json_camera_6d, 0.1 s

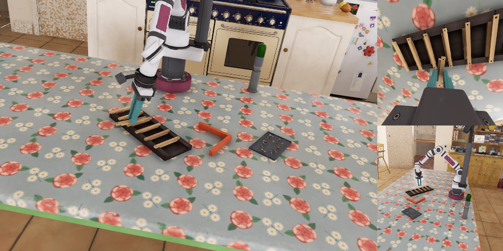R -184 -24 1135, -34 77 54, 39 64 -66, 14. Camera 644, 12 -85 -51
{"arm": {"position": [-0.184, -0.024, 1.135], "rotation": [0.854, 0.014, 0.520, 0.393, 0.637, -0.663], "gripper": 0.014}}

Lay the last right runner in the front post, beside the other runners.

{"arm": {"position": [-0.141, -0.007, 1.114], "rotation": [0.809, -0.019, 0.587, 0.484, 0.588, -0.648], "gripper": 0.010}}
